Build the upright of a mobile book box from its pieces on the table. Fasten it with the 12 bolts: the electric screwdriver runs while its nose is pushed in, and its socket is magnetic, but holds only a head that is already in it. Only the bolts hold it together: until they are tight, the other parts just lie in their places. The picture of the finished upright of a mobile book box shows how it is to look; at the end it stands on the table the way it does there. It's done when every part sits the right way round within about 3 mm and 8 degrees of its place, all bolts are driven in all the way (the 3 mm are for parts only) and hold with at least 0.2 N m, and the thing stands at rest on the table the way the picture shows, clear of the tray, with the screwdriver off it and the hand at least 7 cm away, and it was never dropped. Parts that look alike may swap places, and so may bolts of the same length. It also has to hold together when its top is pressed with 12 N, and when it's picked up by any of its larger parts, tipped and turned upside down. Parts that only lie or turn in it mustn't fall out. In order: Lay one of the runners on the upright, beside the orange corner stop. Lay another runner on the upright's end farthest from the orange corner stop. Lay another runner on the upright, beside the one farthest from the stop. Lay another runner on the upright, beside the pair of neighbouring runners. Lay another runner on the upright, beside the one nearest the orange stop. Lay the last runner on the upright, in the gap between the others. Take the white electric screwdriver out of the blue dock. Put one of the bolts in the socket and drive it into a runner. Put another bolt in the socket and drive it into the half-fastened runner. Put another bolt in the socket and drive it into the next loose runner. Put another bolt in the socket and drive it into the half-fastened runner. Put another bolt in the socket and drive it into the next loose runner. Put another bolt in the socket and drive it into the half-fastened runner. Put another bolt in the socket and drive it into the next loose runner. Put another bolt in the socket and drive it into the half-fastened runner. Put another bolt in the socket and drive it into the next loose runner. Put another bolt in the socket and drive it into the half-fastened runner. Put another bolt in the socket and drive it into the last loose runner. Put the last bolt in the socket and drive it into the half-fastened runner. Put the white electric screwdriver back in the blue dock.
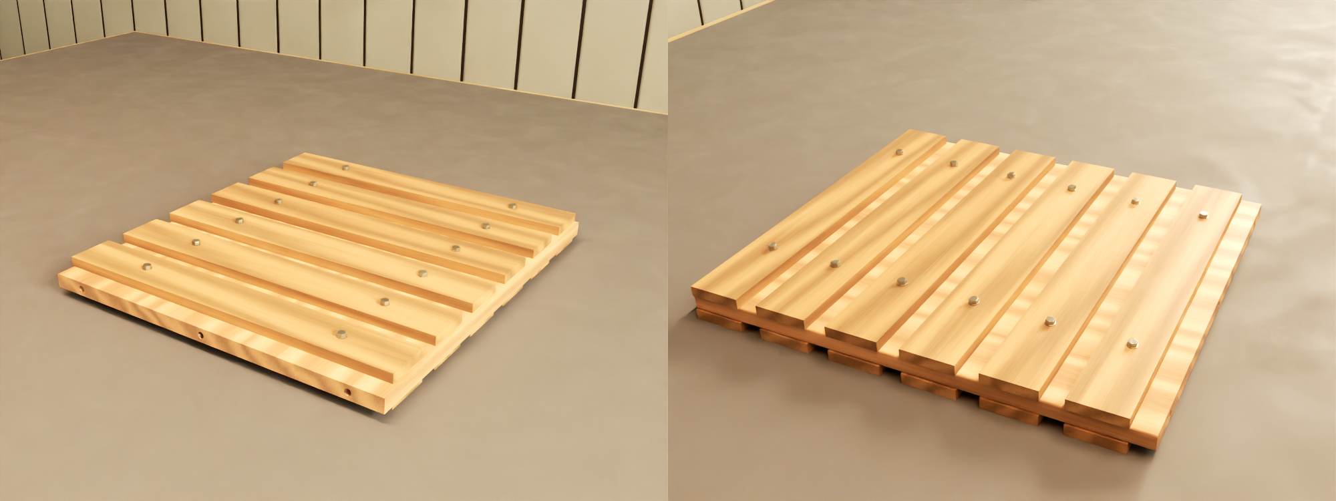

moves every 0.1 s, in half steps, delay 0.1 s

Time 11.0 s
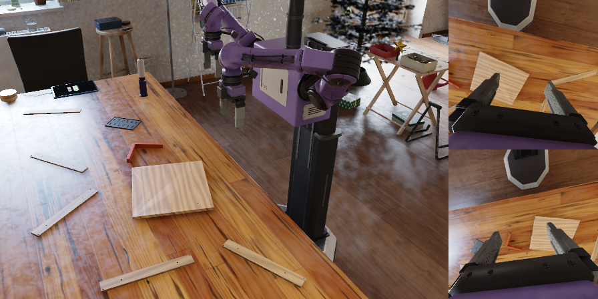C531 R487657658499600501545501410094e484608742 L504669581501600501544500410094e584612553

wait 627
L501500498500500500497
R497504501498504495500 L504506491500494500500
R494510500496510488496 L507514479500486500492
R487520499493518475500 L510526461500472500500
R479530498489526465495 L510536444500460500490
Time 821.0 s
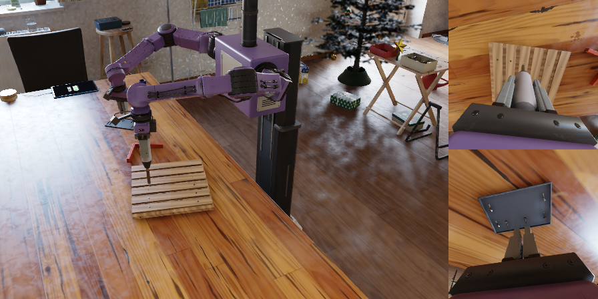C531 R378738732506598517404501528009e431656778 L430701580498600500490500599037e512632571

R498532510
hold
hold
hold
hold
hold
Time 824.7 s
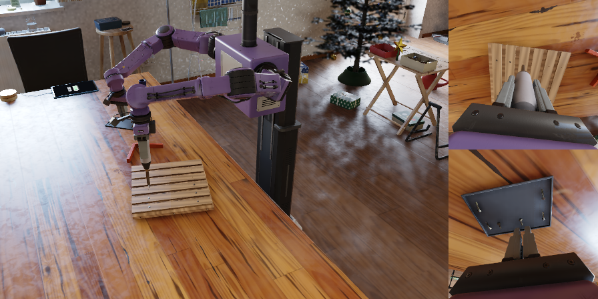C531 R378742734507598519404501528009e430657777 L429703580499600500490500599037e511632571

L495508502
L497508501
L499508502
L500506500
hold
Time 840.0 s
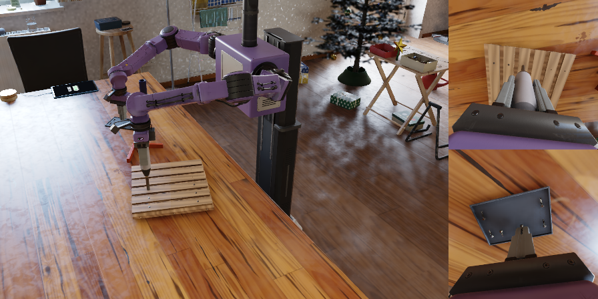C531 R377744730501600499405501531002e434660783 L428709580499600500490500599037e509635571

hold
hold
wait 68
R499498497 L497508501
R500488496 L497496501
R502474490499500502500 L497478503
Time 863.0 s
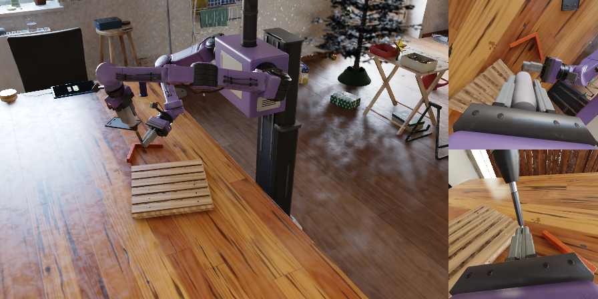C531 R416726637448539424417500556002e430688760 L409691627518594529554465577037e482638602

R498484495
R498484495e502502496
R498484495
R500486496
hold
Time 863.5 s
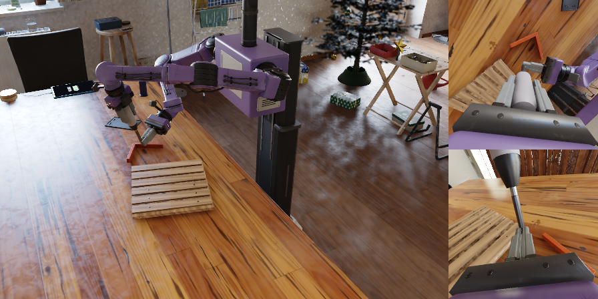C531 R416724636449540424417500556002e429688759 L408690627518594529554466577037e482638602

R500490496
hold
R498492495
hold
R497490497
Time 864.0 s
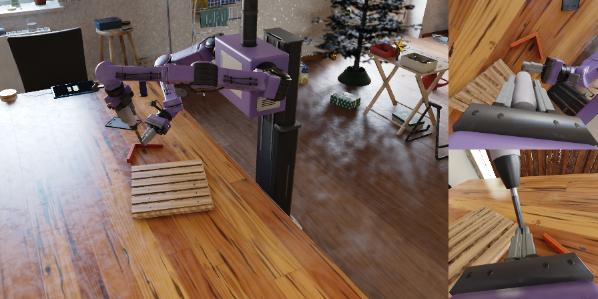C531 R416724636448540424417501556003e429688759 L408690626518594529554466577037e482638602

R498492499
R499498502
R501502503
R501504503497500503500
R502504501
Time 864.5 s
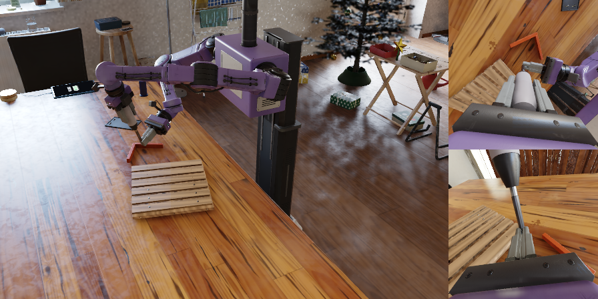C531 R416725637448540424417500556001e430688760 L408690627518594529554466577037e482638602

hold
hold
hold
R500498500
hold
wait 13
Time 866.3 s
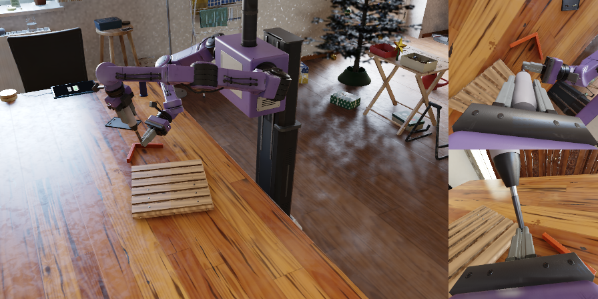C531 R416725637448539424417500556001e430689760 L408691627518594529554466577037e482638602

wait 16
R500500500500500500515
R500500500500500500508
hold
hold
R504500502
R509498510 L502490496
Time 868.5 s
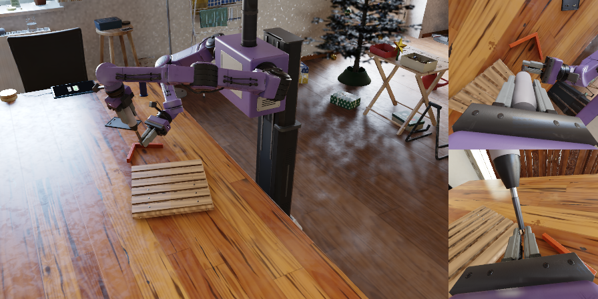C531 R416725636448539424417500556010e430689760 L409691627518594530554465577037e482638602

R512496522503500499500 L504480491498498499500
R509496547509498495500 L522478479495490502500
R499500569517498490500 L549486471490482502500
R484508595530496484500 L576496462488472504500
R471516611542494478500 L598502458486468503500
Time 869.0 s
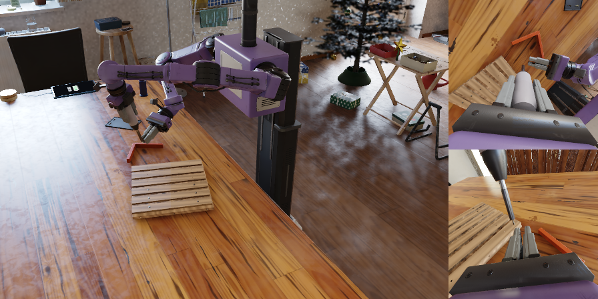C531 R416725645450545426417500556009e430682769 L413689623515595527549469582037e489633592

R460518622549492475500 L609504457483464504500
R456518627550492473500 L614506456483462504500
R459518626551492471500e524436558 L615510453483462504500
R462518623551492471500 L616514451483462504500
R463518621552492470500 L617514449482462501500
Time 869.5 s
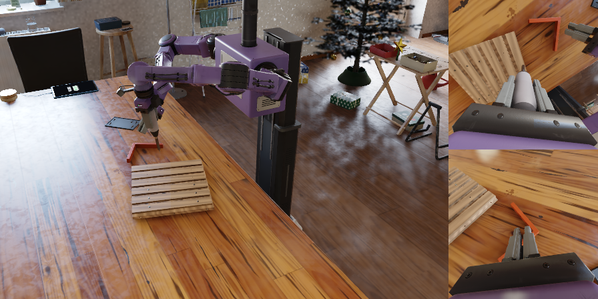C531 R408729672465576446414496551009e435666783 L437691613505598517525482595037e514628572

R460516622552492470500 L617512453482462501500
R457512625552492470500 L614512454482464501500
R456508627553492472500 L610514459482466501500
R457506629553492472500 L593518465486470503500
R459508630553492472500 L572524474488476502500
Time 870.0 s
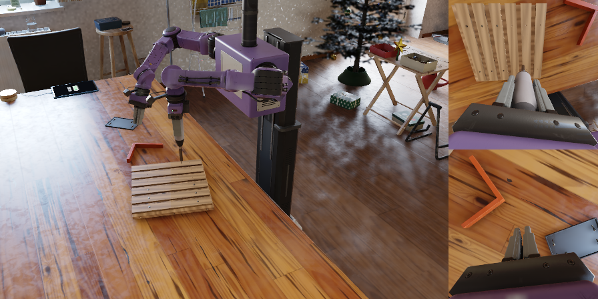C531 R399732699486597478410497544009e437660787 L462694603499600504499496600037e538631563

R461510629551492471500e490490487 L544530482
R461512625548492472500 L524534490496492498500e515510495
R465522605542494476500 L509528495
R472532577533496483500
R484542550522498490500
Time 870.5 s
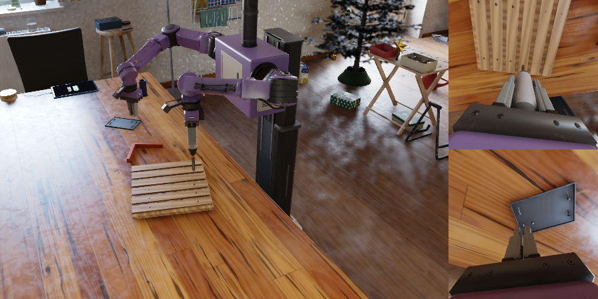C531 R390736726507599514408501538009e434657783 L469701600498600500490500599037e543633561

R493540527
R497530512
hold
hold
hold
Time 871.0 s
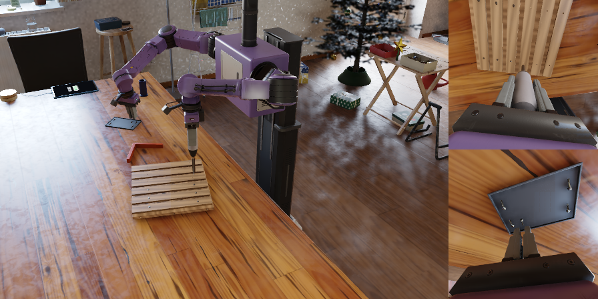C531 R389742729509598518407501538009e433658781 L470701600498600500490500599037e543633561

hold
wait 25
L499500502
L497504503
L496508505
L493508506
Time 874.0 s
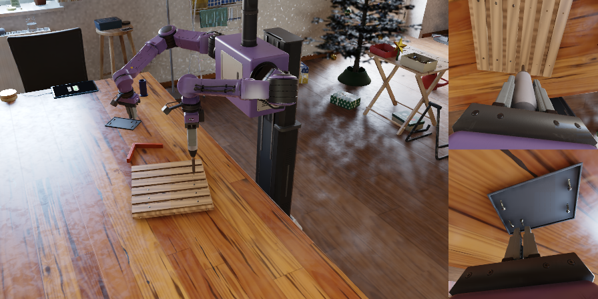C531 R389742729509598518407501538009e433658781 L469702600498600500490500599037e542633561

L494508504
L495508502
L497508501
L499506502
hold
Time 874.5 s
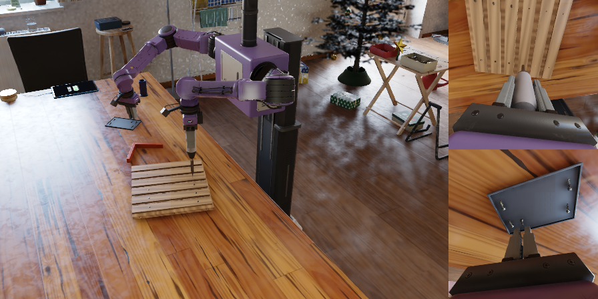C531 R389742729509598518407501538009e433658781 L468705601498600500490500599037e540634561

L502502501
hold
L502502501
hold
L499504502
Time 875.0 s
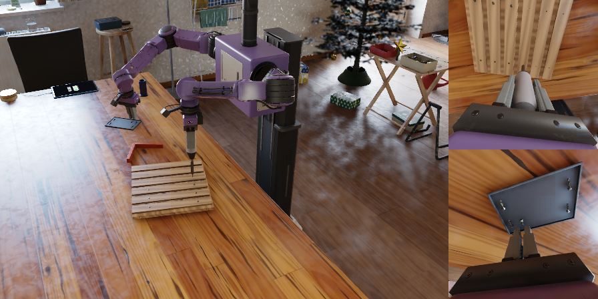C531 R389742730509598518407501538009e433658781 L468705601498600500490500599037e540634561

hold
L500498500500500500500
hold
hold
L500498500
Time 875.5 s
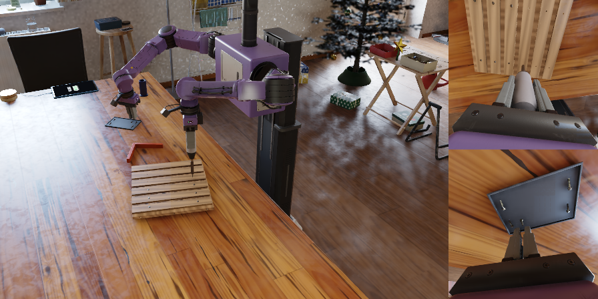C531 R389742730509598518407501538009e433658781 L468705601498600500490500599037e540634561

hold
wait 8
L501498498
hold
L503500499
L501500503
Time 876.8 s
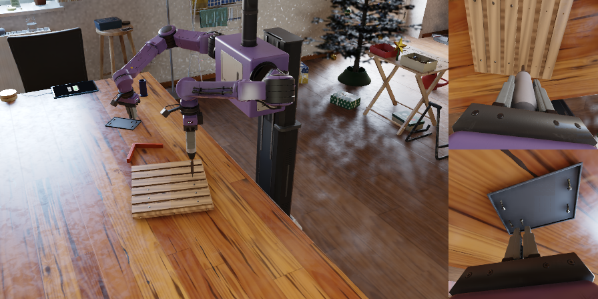C531 R389742730509598518407501538009e433658781 L468705601498600500490500599037e541634561

hold
L497500503
L497502501
L497502497
L502502496
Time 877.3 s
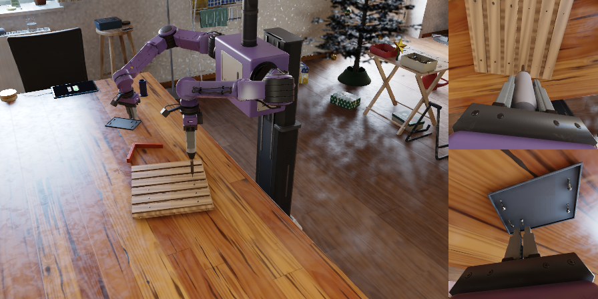C531 R389742730509598518407501538009e433658781 L468705601498600499490501599037e540633562

L502504496
L502508501500500500500
L501514503
L501518503
L500496500500500500500
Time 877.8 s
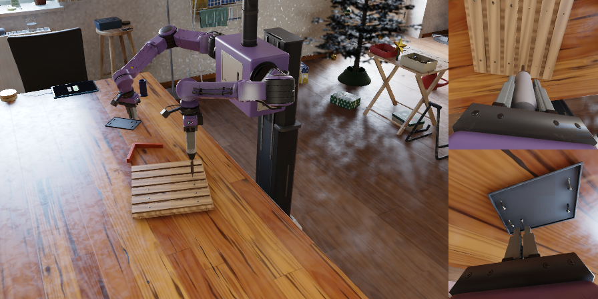C531 R390742730509598518407501538009e433658781 L468706601498600500489500599037e540634561

hold
hold
hold
hold
hold
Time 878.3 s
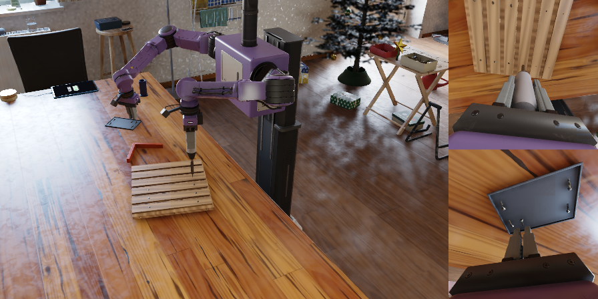C531 R389742730509598518407501538009e433658781 L468705601498600500489500599037e540634561

hold
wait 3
L499500497
L498498495
L499498493
L500498494
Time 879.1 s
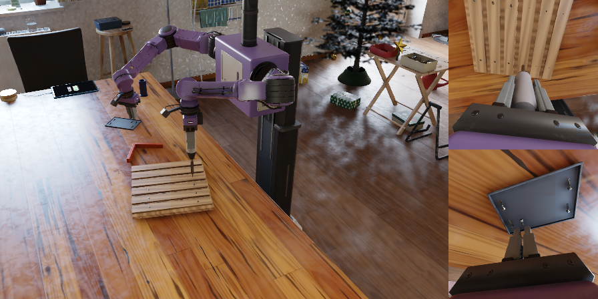C531 R389742730509598518407501538009e433658781 L468705601498600500489500599037e540634561

L503498499
L503498503
L500498504
L496500505
L494500500
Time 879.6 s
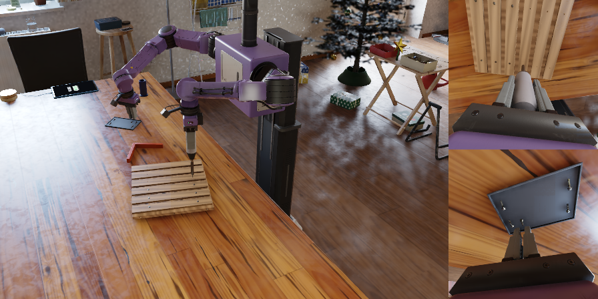C531 R389742729509598518407501538009e433658781 L468705601498600500489500599037e540634561

L495500496
L500500496500500500500
L504500500
L504504502
L502506501
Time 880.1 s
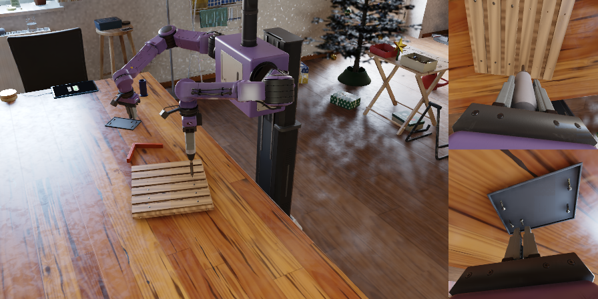C531 R389742729509598518407501538009e433658781 L468706600499600500489500599037e540634561

L502510501
L501510503
L501508503
hold
L500498500
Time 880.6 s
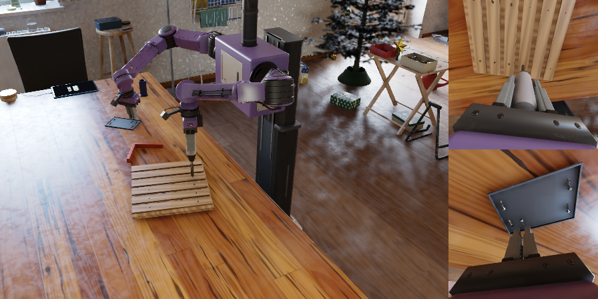C531 R390742730509598518407501538009e433658781 L468707601498600499489500599037e539634561

hold
hold
hold
hold
hold
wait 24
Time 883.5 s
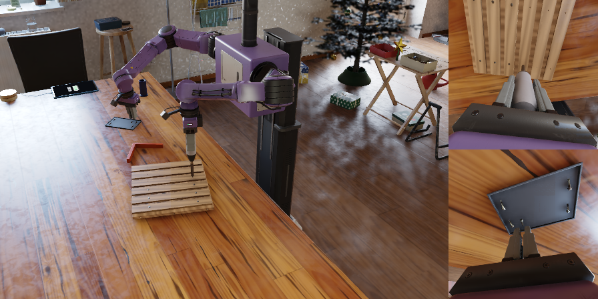C531 R389742730509598518407501538009e433658781 L468707601498600500489500599037e540634561

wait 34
L501500498
R498504499500498500500 L500502500
R499510497500494500500 L500506500
R499516497 L500508500
R499518497500496500500 L500510500
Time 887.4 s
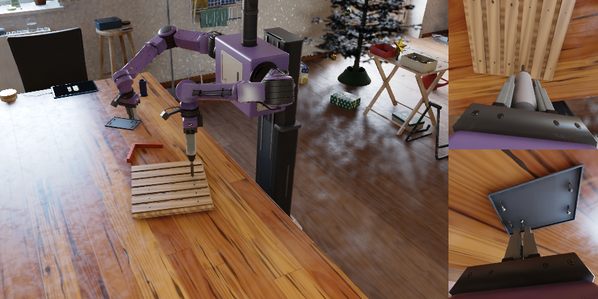C531 R389744729508598519407501536009e432659780 L468707601498600500489500599037e540634561

R498514499500498500500
R498510499
hold
hold
hold
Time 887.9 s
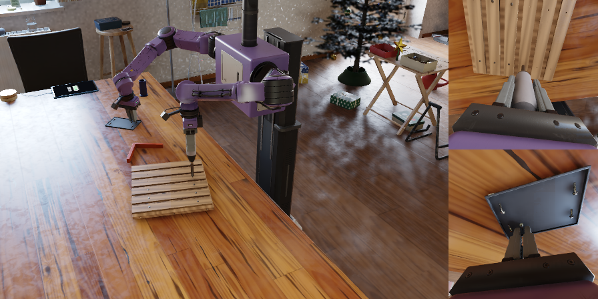C531 R389745729508598519406501535009e432660780 L468708601498600500489500599037e539634561

R500500500500500500503 L501506498
R500500500500500500503
R500500500500500500495 L501508498
hold
hold
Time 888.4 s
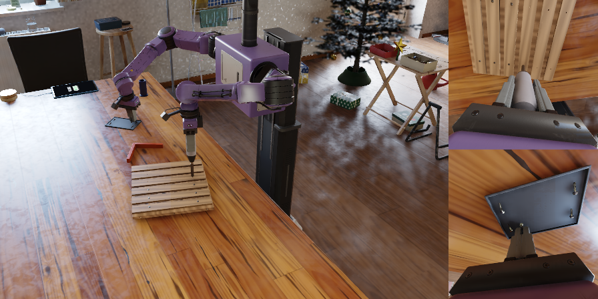C531 R389745729508598519406501535004e432660780 L468708601498600500489500599037e540635561

hold
hold
L498506499
R499500497
R498500495 L500508500
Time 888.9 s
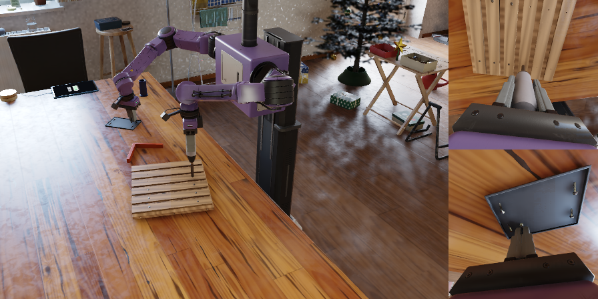C531 R389745729508598519406501535004e432660780 L468708601499600500489500599037e539634561

R497500492
R498500490
R497500492 L499506497
R497500492
R496500494
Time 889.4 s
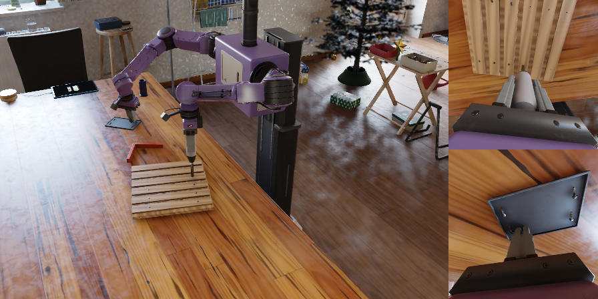C531 R389745728508598519406501535004e431660778 L468708601499600500489500599037e539635561

R497500492
R496502494495500502500
R498504495484500506500 L501506498
R499504497475500509500
R500504500469500511500 L500506500
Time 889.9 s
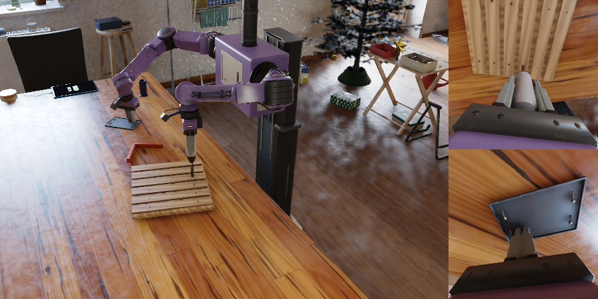C531 R388746727505599509406501535004e433660781 L468708601499600500489500599037e539635561

R500502500472500510500 L500508500
R500504500
R499504497 L501508498
hold
hold
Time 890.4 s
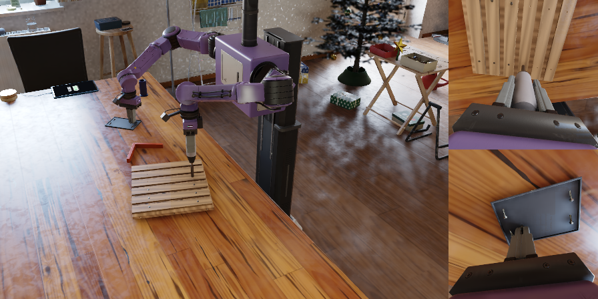C531 R388747726501600499406501535004e437661787 L468709601498600500489500599037e539635561

R500500500
R500500500500500500495 L498506499
hold
L498508499
hold
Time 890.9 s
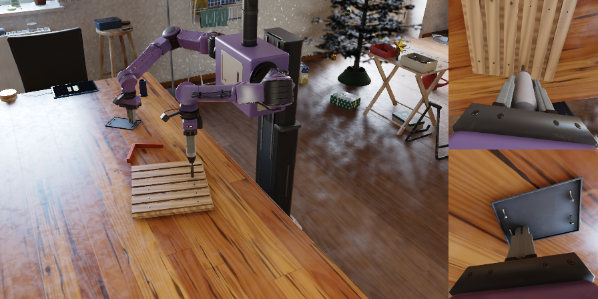C531 R388747727501600499406501535002e437661787 L468709601499600500489500599037e539635561

hold
hold
hold
R500494500
R500490500 L500508500
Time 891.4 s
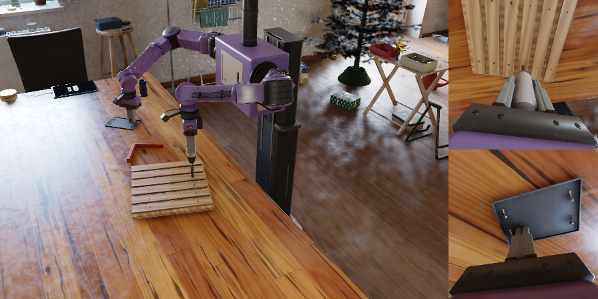C531 R388747727501600499406501535002e437661787 L468709601499600500489500599037e539635561

R498484499
R498484499
L499508497
hold
hold
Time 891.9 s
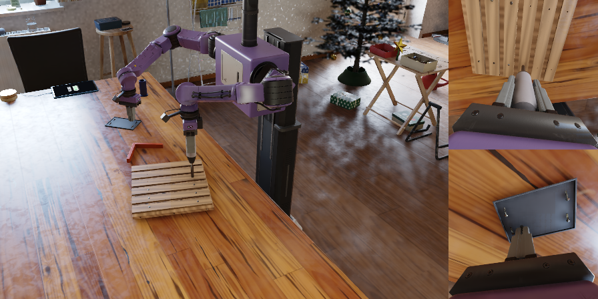C531 R388744727501600499406501535002e437660787 L468709601499600500489500599037e539635561

hold
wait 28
R499494497 L501502498
R500480496 L501490498
R504468484495500502500 L496470500500502500500
R514460460486502507500 L487448505502504501500
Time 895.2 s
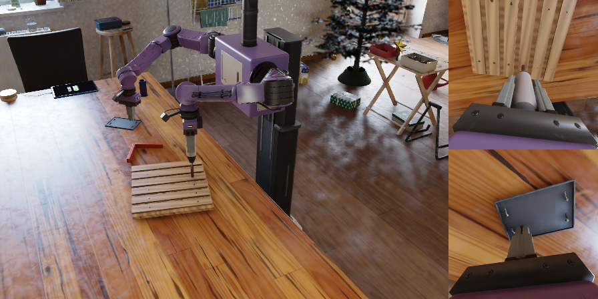C531 R388741726501600499406501535002e438660788 L468708601499600500490500599037e539634561

R527462431478506512500 L467436517504512500500
R538474403470508516500 L439444533510522498500
R544488384462508519500 L412462544515530495500
R546500374457508519500 L393478549517536496500
R544500369457508521500 L389484549519538497500
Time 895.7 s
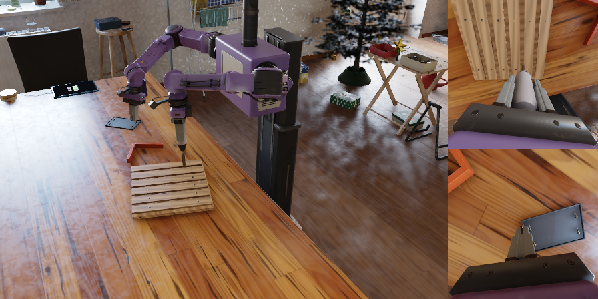C531 R395736705488597477408498539002e439660789 L454698607502600508506492600037e526629566

R546498370457510521500e487524484 L391484548519538497500
R545494371456510523500 L394482547519538497500
R543496375456510523500 L393486544520538498500
R543496377457508521500 L392484546520536498500
R544496378457508521500e476550453 L393484549519536497500
